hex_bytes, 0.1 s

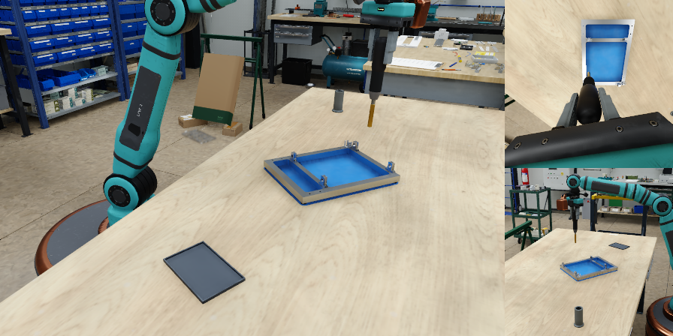R 305 170 944, -1 100 -1, -59 0 81, 35. Base. Camera 518, 0 44 90, 100 0 0

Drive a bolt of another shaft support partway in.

90581E86C800800800FFD800800800
